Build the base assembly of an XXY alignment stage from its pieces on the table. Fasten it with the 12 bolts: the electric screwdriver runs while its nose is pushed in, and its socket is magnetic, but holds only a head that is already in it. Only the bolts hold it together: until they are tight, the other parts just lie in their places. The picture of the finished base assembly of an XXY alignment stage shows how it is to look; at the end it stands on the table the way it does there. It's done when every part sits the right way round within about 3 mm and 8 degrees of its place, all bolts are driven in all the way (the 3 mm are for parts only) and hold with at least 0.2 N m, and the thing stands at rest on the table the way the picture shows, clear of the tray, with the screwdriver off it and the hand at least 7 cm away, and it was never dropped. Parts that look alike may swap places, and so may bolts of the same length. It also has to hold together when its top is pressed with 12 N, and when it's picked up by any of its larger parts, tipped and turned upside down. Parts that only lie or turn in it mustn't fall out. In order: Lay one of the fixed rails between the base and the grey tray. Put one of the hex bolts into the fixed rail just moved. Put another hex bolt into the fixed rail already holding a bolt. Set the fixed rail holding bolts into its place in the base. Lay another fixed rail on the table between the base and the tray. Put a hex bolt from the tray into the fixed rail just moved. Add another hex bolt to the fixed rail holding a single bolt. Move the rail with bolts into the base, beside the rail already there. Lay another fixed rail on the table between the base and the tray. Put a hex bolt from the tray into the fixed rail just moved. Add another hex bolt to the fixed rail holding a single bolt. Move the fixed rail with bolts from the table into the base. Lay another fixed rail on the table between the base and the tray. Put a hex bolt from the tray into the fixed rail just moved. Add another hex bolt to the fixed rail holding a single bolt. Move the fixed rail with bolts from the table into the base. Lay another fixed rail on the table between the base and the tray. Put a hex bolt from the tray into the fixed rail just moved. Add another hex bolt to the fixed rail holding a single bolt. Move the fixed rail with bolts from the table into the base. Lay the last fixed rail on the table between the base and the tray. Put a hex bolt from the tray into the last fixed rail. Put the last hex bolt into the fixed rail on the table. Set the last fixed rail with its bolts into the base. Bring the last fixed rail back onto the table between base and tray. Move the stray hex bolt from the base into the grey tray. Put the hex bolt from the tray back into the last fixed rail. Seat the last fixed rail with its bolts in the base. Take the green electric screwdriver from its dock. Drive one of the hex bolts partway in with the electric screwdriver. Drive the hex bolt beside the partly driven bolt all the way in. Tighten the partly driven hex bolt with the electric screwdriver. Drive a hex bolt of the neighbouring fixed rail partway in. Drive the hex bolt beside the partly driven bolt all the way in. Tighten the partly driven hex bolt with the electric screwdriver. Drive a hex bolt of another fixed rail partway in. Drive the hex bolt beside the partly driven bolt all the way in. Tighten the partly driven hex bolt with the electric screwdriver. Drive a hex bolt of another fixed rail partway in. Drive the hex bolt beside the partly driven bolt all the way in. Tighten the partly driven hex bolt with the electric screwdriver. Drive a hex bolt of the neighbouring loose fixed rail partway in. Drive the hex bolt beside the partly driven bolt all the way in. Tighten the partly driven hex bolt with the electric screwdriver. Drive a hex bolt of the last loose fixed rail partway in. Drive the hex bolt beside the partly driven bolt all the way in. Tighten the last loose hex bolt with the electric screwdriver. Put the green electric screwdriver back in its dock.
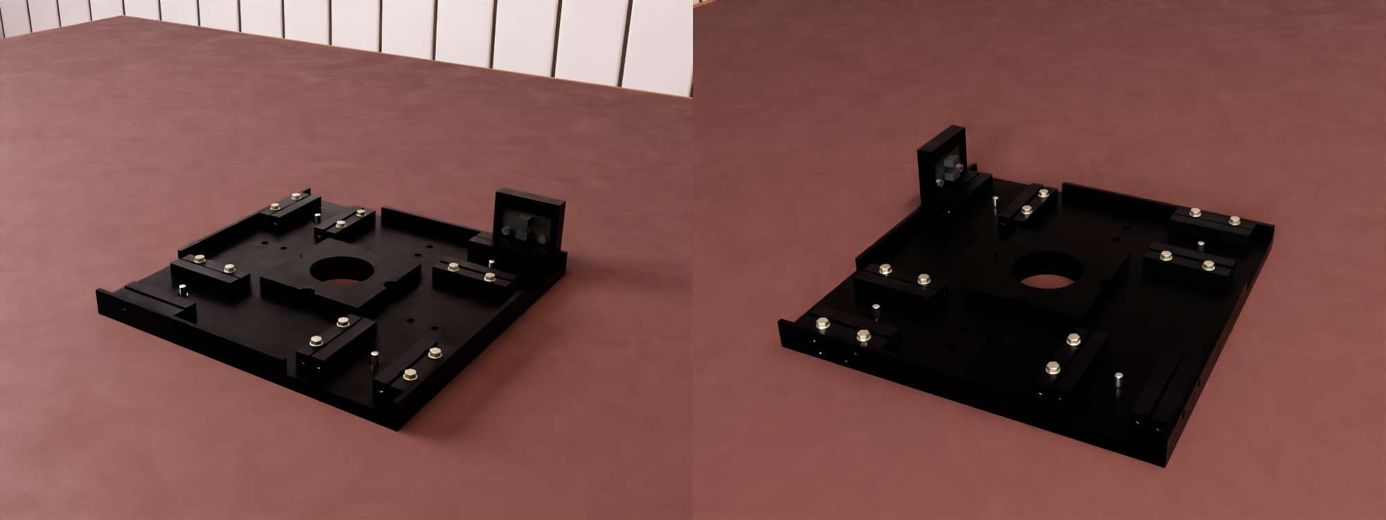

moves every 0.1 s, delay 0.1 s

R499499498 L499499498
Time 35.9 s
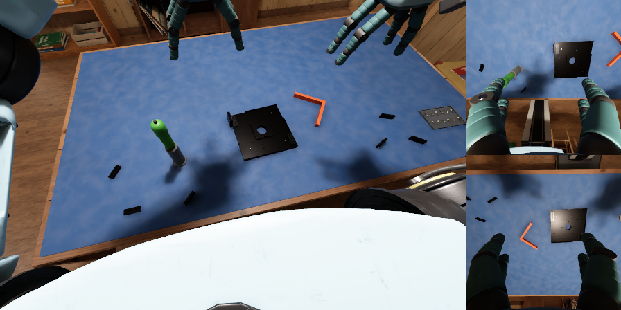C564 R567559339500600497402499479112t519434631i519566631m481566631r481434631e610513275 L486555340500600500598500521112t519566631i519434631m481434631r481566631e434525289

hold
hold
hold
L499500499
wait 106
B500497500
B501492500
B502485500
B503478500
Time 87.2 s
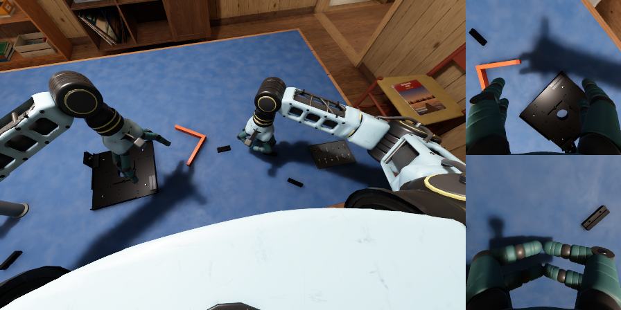C563 R523636329492599486411499546000t519492605i519506604m481506606r481494606e597580296 L440612307517598489446500416112t519566631i519434631m481434631r481566631e382567255

R568498500497476500500i500506505
R568500500497477500500t500497503
R568501500497477500500
R568501501498477500500r500499501
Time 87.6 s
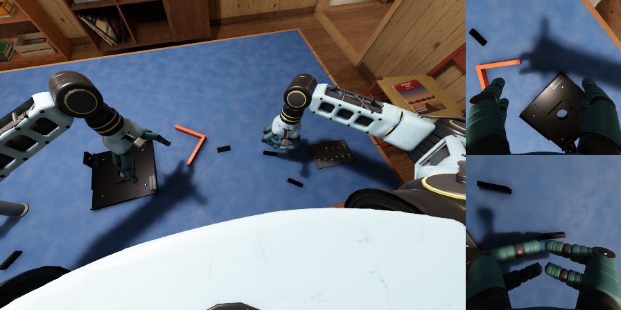C563 R544636328495598482402499522005t519489609i519510608m481510608r481490608e609571289 L440612307517598489446500416112t519566631i519434631m481434631r481566631e381567255

R568503501498477499500
R569503501498477499500
R568503500498477499500
R564503499498478499500
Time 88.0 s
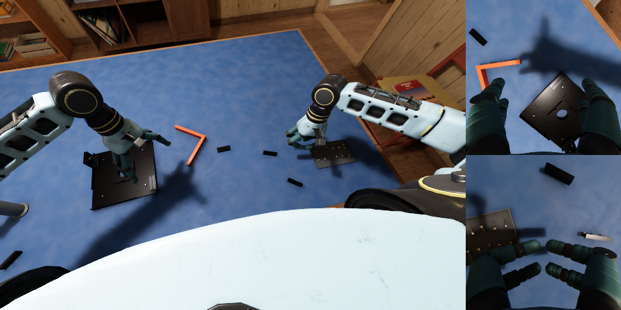C563 R565637328500598479400499497006t519489609i519511609m481511609r481489609e617562282 L440612307517598489446500416112t519566631i519434631m481434631r481566631e381567255

R558503499498480499500
R548502499498484499500
R536501498499488499500
R523500498499492499500
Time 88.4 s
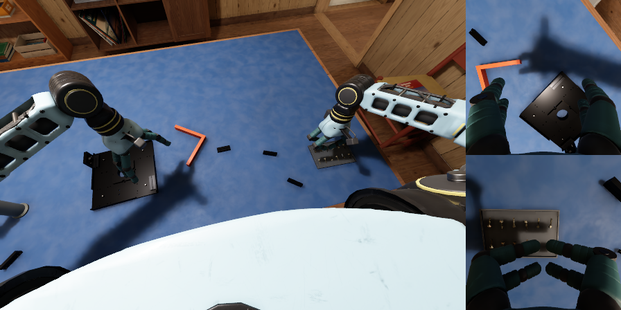C563 R582638328504597477403499477006t519489609i519511609m481511609r481489609e620555278 L440612307517598489446500416112t519566631i519434631m481434631r481566631e381567255

R513499498
R506499499
hold
hold
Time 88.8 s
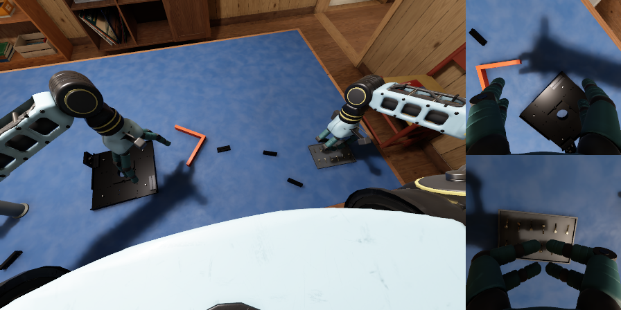C563 R587638327506597477404499472006t519489609i519511609m481511609r481489609e620554277 L440612307517598489446500416112t519566631i519434631m481434631r481566631e381567255

hold
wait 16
R500500497
R501502493501500500500
R504505486
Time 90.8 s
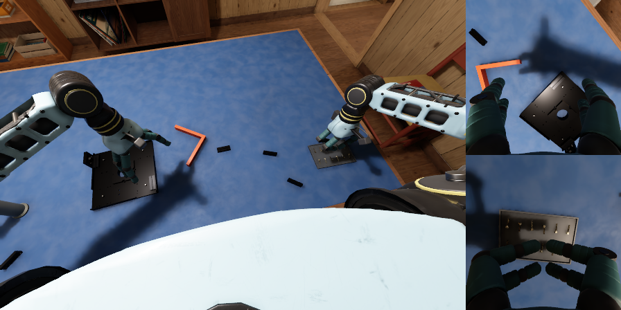C563 R587638327506597477404500472006t519489609i519511609m481511609r481489609e620554277 L440612307517598489446500416112t519566631i519434631m481434631r481566631e381567255

R507508477
R508511472
R508514471
R507516475
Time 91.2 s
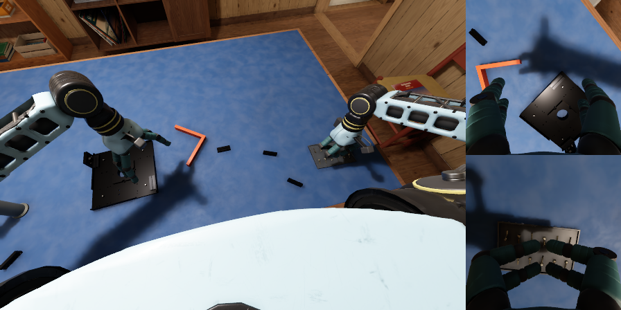C563 R589642320507597478404500472006t519489609i519511609m481511609r481489609e622549274 L440612307517598489446500416112t519566631i519434631m481434631r481566631e381567255

R504517482
R503516489
R501514495
R500511498
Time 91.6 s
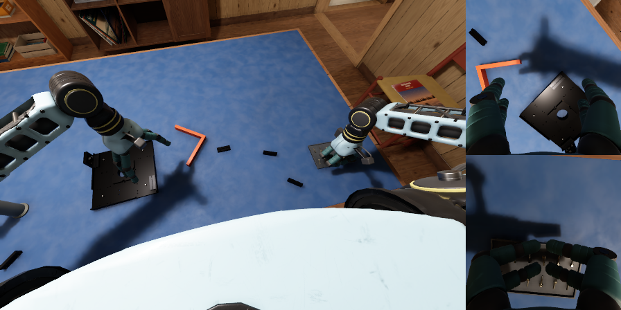C563 R590647316506597478404500472006t519489609i519511609m481511609r481489609e622549273 L440612307517598489446500416112t519566631i519434631m481434631r481566631e381567255

R500509498
R499506498
R499504499
Rm500501501
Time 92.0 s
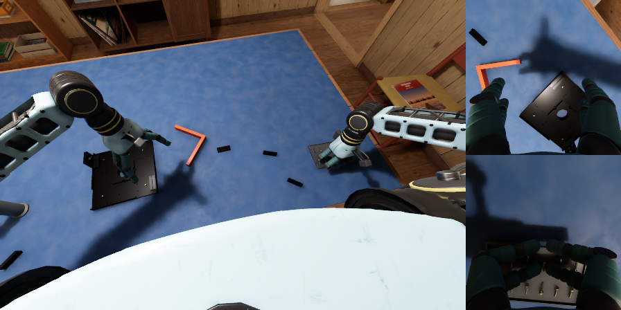C563 R590649316506597478404500472006t519489609i519511609m481510608r481490608e622550274 L440612307517598489446500416112t519566631i519434631m481434631r481566631e381567255

hold
Rt500501500i500499500m500501502
Rt500505500i500495500m500497501r500503501
hold
Rt500505500i500495500m500497501r500503501
Rt500504500i500496500m500497502r500503502
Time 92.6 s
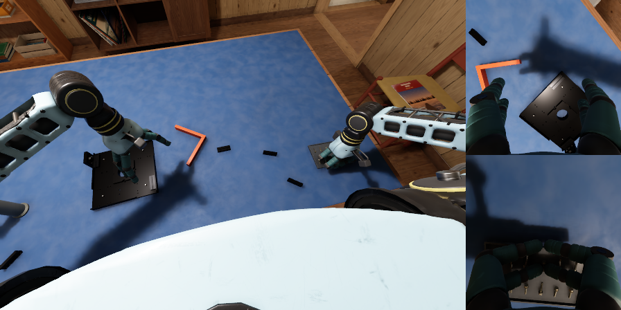C563 R590649316506597478404500472000t519492609i519508609m481508607r481492607e622550274 L440612308517598489446500416112t519566631i519434631m481434631r481566631e381567256

Rt500501499i500499499m500501501r500499501
Rt500503498i500496497m500498500r500502500
Ri500495496m500498499r500502499
Rt500503498
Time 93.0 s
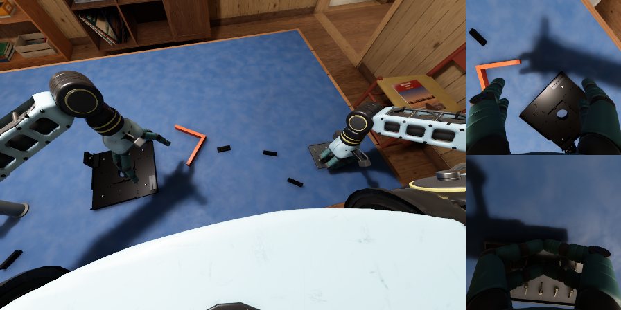C563 R590649316506597478404500472000t519494609i519507609m481506607r481494607e622550274 L440612308517598489446500416112t519566631i519434631m481434631r481566631e381567256

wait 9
R500500499
R500497498
R500493498
R499486498500501500500
R498479499500503500500t500503498i500495497m500498499r500502499
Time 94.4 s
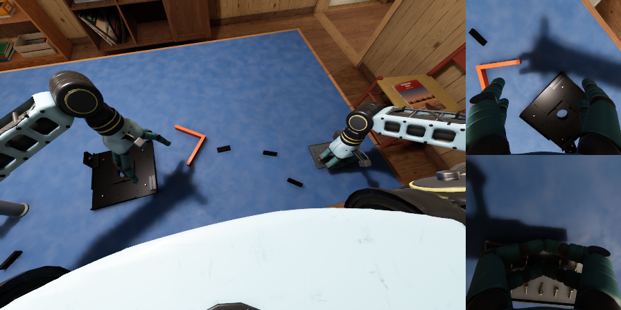C563 R590648315506597478404500472000t519494609i519506609m481505607r481495607e622549273 L440612307517598489446500416112t519566631i519434631m481434631r481566631e381567255

R495475500499508500500i500494496m500497498r500503498
R490473501499514500500t500504497
R484476502499523500500i500493496m500496498r500504498
R479480503499531500500t500505497i500493495m500495497r500505497
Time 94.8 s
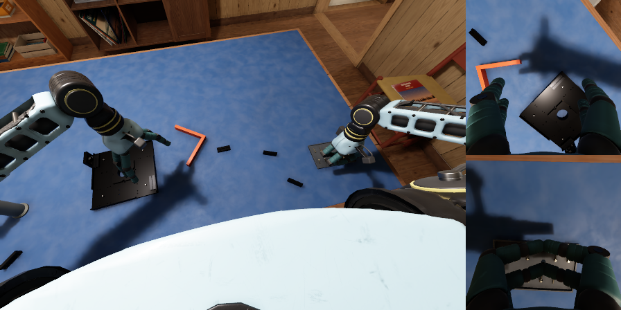C563 R589641316504597477402500481000t519495609i519506609m481505607r481495607e623545272 L440612307517598489446500416112t519566631i519434631m481434631r481566631e381567255

R474486504499538500500t500505496i500492494
R471493504498542501500i500492494m500494496r500506496
R469497504497542501500t500506496i500491493m500494495r500506495
R467498505497539501500t500506496m500493495r500507495
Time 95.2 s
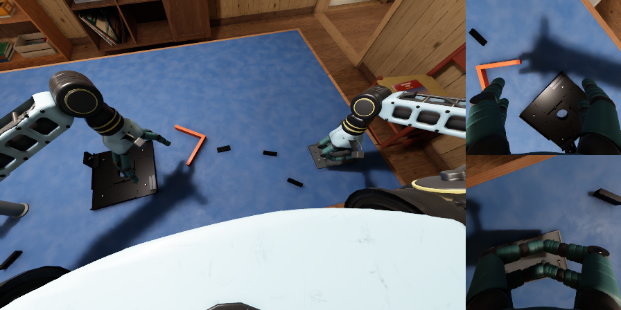C563 R581637318495597476402500520000t519495609i519506609m481505608r481495608e622547273 L440612307517598489446500416112t519566631i519434631m481434631r481566631e381567255

R464496506496534502500
R460493508494529503500
R455491509493525505500
R449489511492522506500
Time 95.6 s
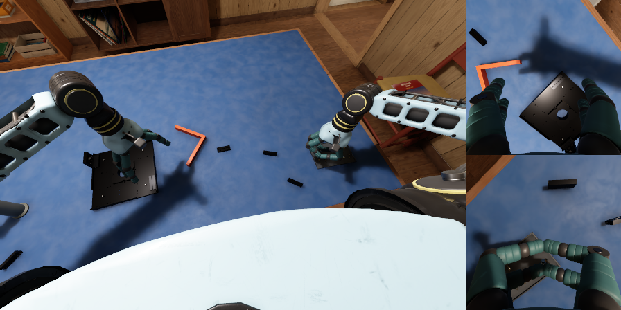C563 R569636321484596475416500554000t519495609i519506609m481505608r481495608e621553277 L440612307517598489446500416112t519566631i519434631m481434631r481566631e381567255

R444491512491521508500e485530522
R439494513491521509500
R437497514491522510500
R435499514491523511500
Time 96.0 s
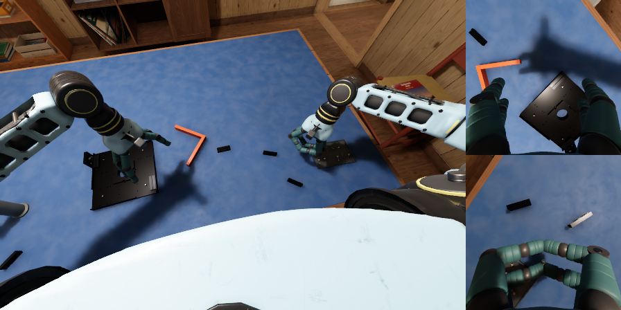C563 R552633325471591471430500572000t519495609i519506609m481505608r481495608e616563284 L440612307517598489446500416112t519566631i519434631m481434631r481566631e381567255

R434500515492524512500
R432500515493524512500
R432502516494524513500
R432505516494523513500
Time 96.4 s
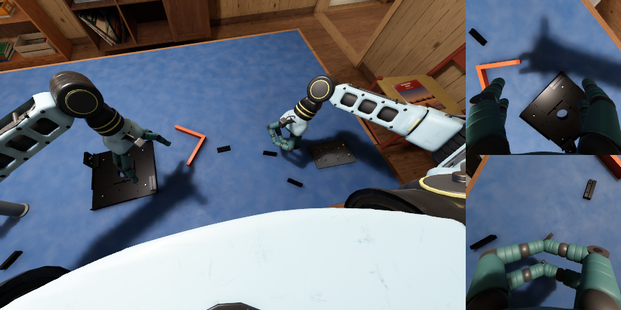C563 R532634330453584473450501587000t519495609i519506609m481505608r481495608e608573290 L440612307517598489446500416112t519566631i519434631m481434631r481566631e381567255

R438508514495521513500
R446510511497519511500e479522509
R459509508498515509500
R471508506499511507500
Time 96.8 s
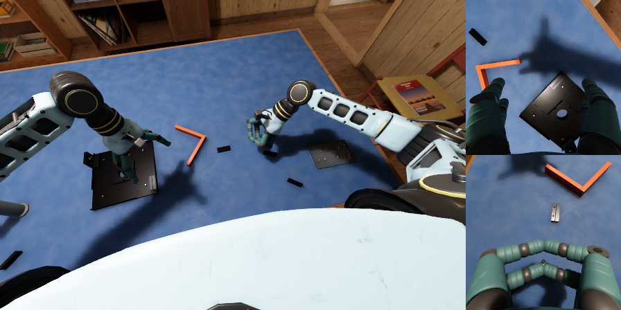C563 R513636335438576480470501595000t519495609i519506609m481505608r481495608e601580293 L440613307517598489446500416112t519566631i519434631m481434631r481566631e381567255

R482505504500507505500
hold
R496501500501502501500
hold
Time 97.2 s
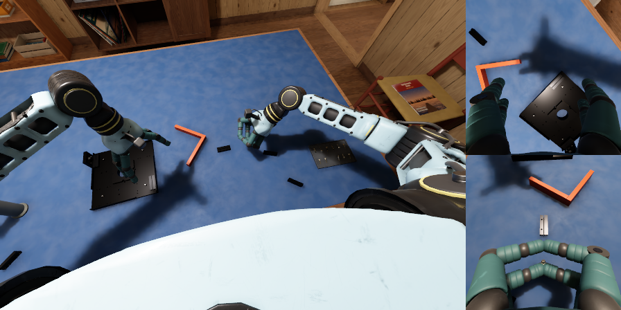C563 R507637337433573484478501597000t519495609i519506609m481505608r481495608e599582293 L440612307517598489446500416112t519566631i519434631m481434631r481566631e381567255

R500500499
hold
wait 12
R497500498500500501500
R493500497500500502500
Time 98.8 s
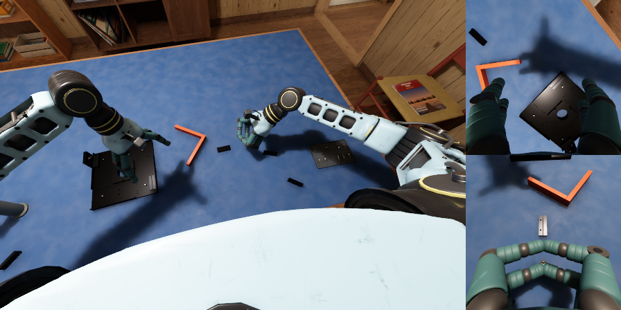C563 R507637337433573485478500598000t519495609i519506609m481505608r481495608e599582293 L440612307517598489446500416112t519566631i519434631m481434631r481566631e381567255

R485499494499500505500
R476498492498500508500
R468498490498500510500
R462499488497501512500
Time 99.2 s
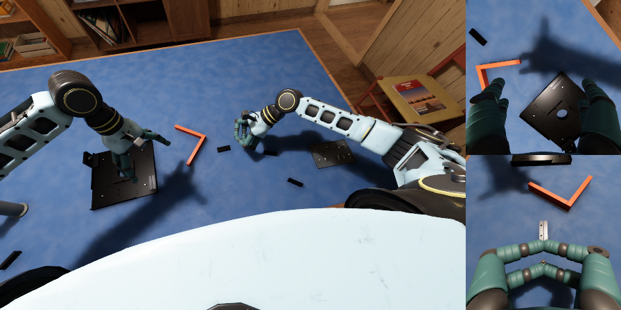C563 R502637336429569484478500598000t519495609i519506609m481505608r481495608e597585293 L440612307517598489446500416112t519566631i519434631m481434631r481566631e381567255

R462501487497501512500
R464503488497501512500
R471505490498500511500
R478508492498500510500
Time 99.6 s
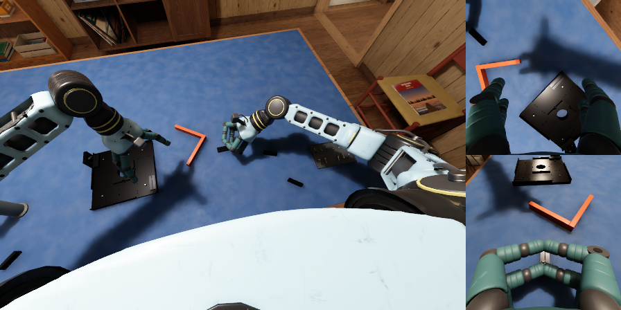C563 R490637332421559482479501598000t519495609i519506609m481505608r481495608e591590293 L440612307517598489446500416112t519566631i519434631m481434631r481566631e382567255

R485509494499500508500
R491508496499500506500
R495507497
R497505497
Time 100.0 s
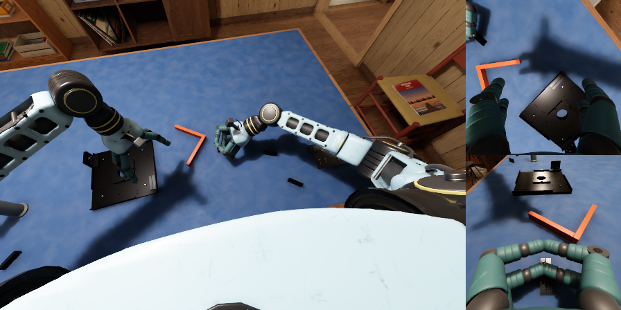C563 R485639331417552481478500598000t519495609i519506609m481505608r481495608e588594291 L440612307517598489446500416112t519566631i519434631m481434631r481566631e382567255

R498505498
R499505499
R499505499
hold
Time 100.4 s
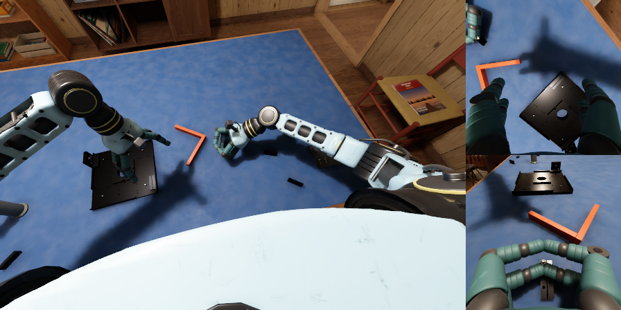C563 R484641330416551481478500598000t519495609i519506609m481505608r481495608e587594291 L440612307517598489446500416112t519566631i519434631m481434631r481566631e382567255

R499502499
R499502499
hold
R499502499
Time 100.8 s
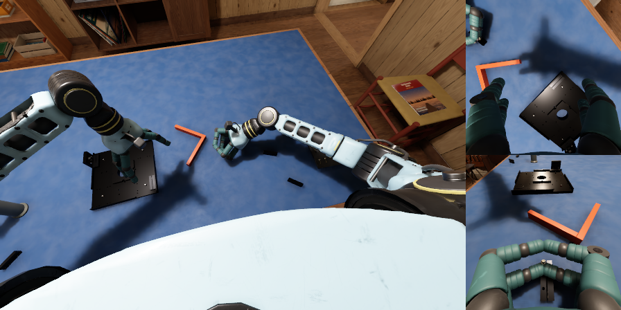C563 R484642330416551481478500598000t519495609i519506609m481505608r481495608e587595291 L440612307517598489446500416112t519566631i519434631m481434631r481566631e382567255

R499501499
R499500499
R498500499500500502500
R498500499499500504500
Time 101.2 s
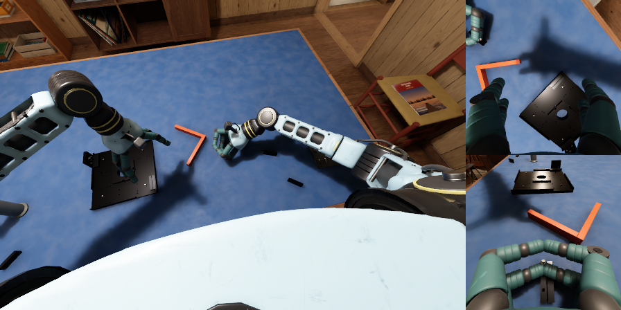C563 R483642330416551481478500598000t519495609i519506609m481505608r481495608e587595291 L440612307517598489446500416112t519566631i519434631m481434631r481566631e381567255

R499500499498500507500
R501499499498500511500
R502499500497500514500
R503499500497500516500
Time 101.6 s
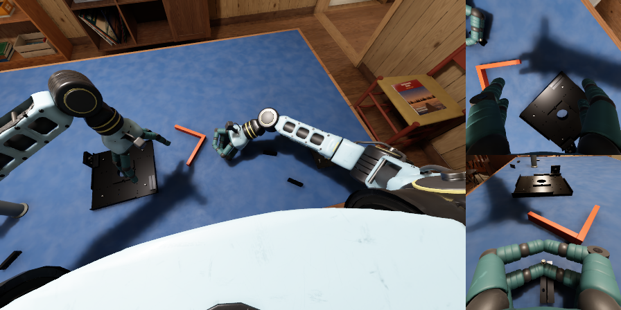C563 R483642330413546480478500598000t519495609i519506609m481505608r481495608e586596290 L440612307517598489446500416112t519566631i519434631m481434631r481566631e381567255

R503499500496500517500
R503499500496501517500
R504499500496501518500
R504499500496501518500
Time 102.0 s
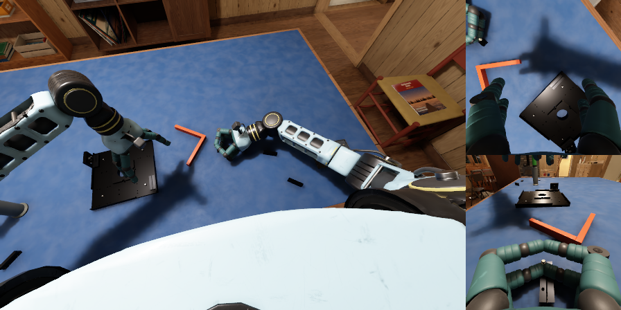C563 R484641331406528479478500598000t519495609i519506609m481505608r481495608e583601285 L440612307517598489446500416112t519566631i519434631m481434631r481566631e381567255

R503499500497500514500
R502499500498500509500
hold
hold
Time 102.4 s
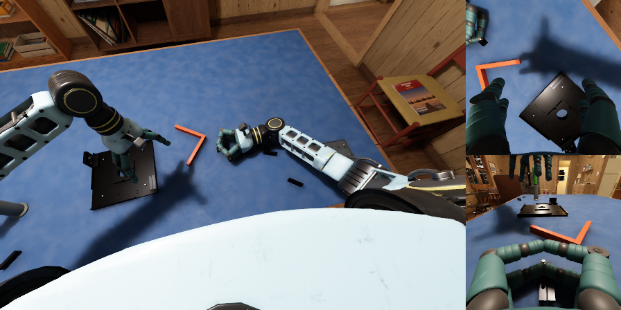C563 R485640331403515478478500598000t519495609i519506609m481505608r481495608e580603283 L440612307517598489446500416112t519566631i519434631m481434631r481566631e382567255

hold
hold
hold
hold
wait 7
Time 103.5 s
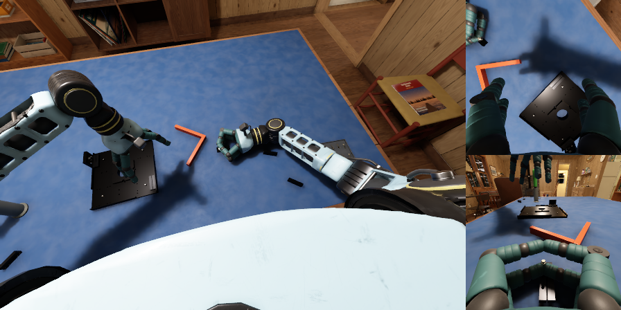C563 R485640331403513479478500598000t519495609i519506609m481505608r481495608e580603283 L440612307517598489446500416112t519566631i519434631m481434631r481566631e382567255

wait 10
Rt500504496i500493494m500495495r500505495
Rt500499498i500499497m500501498r500499498
Rt500494500i500505500m500507501r500494501
Rt500493501i500507501m500508502r500492502
R501500499t500494501m500509502r500492502
Rm500507502
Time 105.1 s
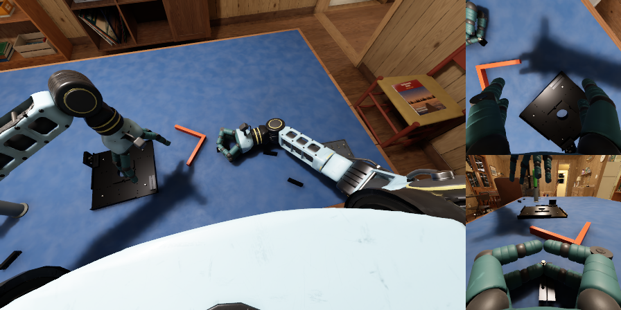C563 R485640331403513479478500598005t519489609i519510609m481510608r481490608e580603283 L440612307517598489446500416112t519566631i519434631m481434631r481566631e382567255

Ri500502500r500498500
Rm500503501
Rm500502501
hold
Rm500501501
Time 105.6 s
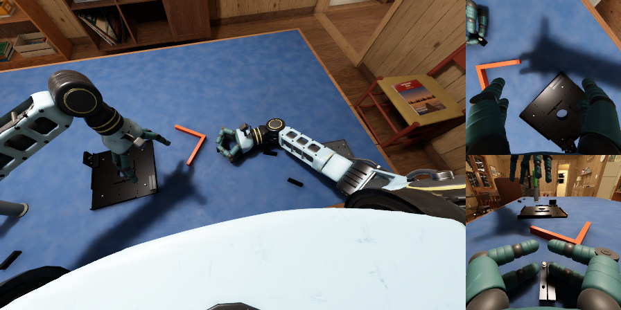C563 R485640331403513479478500598010t519487609i519513609m481515610r481487609e580603283 L440612307517598489446500416112t519566631i519434631m481434631r481566631e382567255

Rm500500501
R501499499
R502499500m500499500
R505496500m500499500
R509493501
R514487502500499500500m500498500
R519481503500498499500t500501500i500499500r500501500e518488504
